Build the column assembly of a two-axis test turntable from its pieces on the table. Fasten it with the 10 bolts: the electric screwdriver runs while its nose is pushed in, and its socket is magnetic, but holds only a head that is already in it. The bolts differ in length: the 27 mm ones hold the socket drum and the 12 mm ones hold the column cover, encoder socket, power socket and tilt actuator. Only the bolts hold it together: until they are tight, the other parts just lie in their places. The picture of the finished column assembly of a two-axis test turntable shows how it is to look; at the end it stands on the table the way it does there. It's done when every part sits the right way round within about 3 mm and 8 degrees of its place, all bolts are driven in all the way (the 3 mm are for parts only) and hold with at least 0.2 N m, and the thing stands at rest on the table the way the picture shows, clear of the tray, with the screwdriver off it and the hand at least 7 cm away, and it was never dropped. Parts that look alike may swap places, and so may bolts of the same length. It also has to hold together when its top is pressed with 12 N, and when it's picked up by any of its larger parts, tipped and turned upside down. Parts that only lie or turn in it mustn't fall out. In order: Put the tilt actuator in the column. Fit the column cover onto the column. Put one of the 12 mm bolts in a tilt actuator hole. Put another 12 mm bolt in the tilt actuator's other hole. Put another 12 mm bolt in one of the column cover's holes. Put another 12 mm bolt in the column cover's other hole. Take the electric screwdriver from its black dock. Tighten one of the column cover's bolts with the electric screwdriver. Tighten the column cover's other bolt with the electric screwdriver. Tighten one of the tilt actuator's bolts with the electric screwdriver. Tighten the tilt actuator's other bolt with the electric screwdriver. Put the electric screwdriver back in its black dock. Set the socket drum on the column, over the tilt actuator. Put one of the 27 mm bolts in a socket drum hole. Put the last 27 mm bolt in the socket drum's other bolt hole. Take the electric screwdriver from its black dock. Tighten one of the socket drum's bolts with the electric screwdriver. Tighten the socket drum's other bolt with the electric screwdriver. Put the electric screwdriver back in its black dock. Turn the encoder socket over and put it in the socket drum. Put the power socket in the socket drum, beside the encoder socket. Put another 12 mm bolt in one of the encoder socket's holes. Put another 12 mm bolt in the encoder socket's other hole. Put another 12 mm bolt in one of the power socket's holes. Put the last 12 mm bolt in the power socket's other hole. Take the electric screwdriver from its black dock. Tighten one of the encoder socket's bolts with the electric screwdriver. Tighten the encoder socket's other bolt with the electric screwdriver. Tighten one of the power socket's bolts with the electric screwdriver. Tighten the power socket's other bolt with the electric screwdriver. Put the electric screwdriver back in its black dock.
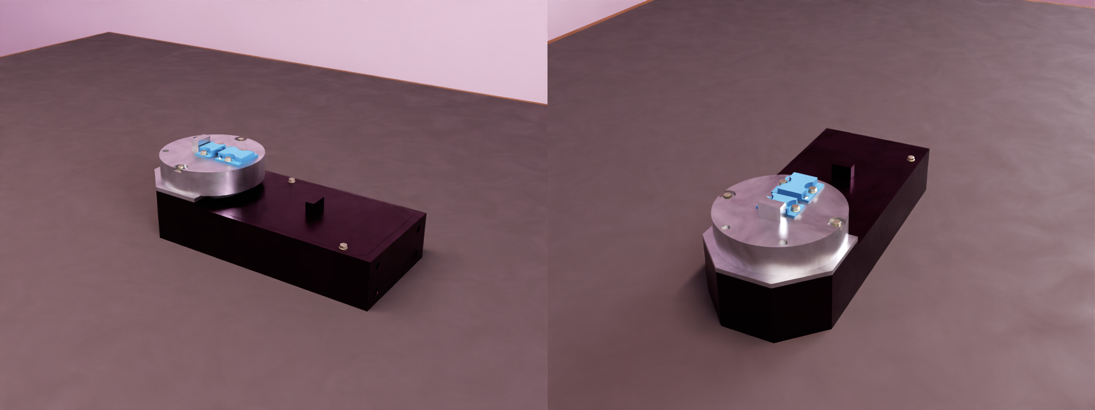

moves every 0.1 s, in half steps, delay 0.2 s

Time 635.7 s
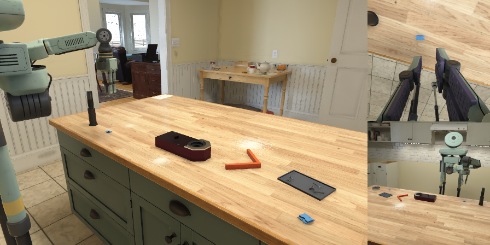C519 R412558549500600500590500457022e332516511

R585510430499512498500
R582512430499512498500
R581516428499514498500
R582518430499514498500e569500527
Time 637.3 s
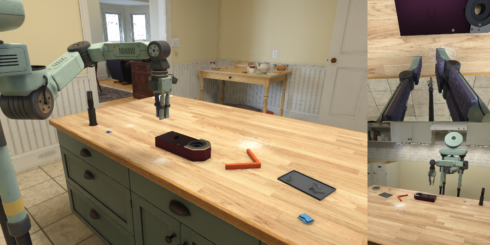C519 R480572491500600500570500428022e396516524

R578532431500512497500
R578534431499512498500
R579536432499512498500
R578536434500512497500
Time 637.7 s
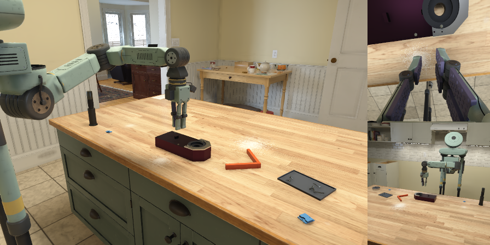C519 R497578476499600500563501422022e417518518

R576534435500512497500
R576534432500512497500
R576536432499512498500
R573536437500512497500
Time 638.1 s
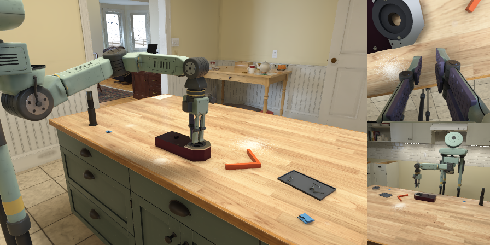C519 R515586460499600500555500416022e440524504

R571532441500510497500
R560526450502508499500
R547520463500508497500
R531514475
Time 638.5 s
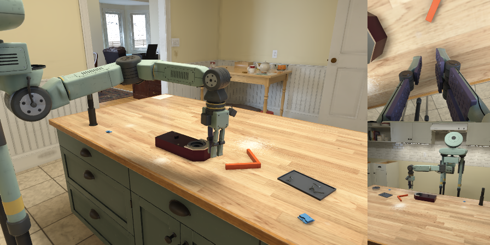C519 R530593446499600500548500412022e453530490

R519508488499502498500
R511504491
R506502495
R503502498
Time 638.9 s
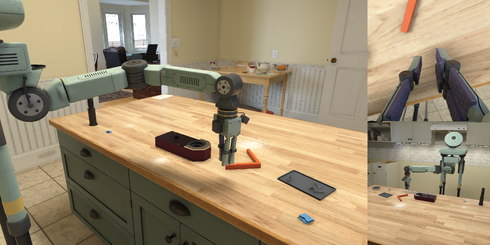C519 R535596442500600500545500411022e457531485

hold
R500500500500502500500
hold
hold
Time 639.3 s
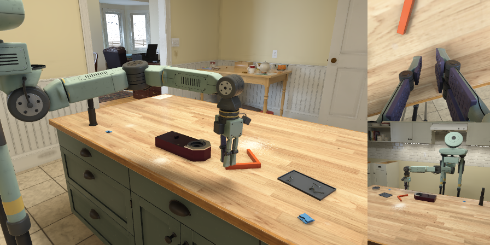C519 R536596441500600500545500411022e457532485

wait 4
B500498500
B500495500
B500491500
B500487500
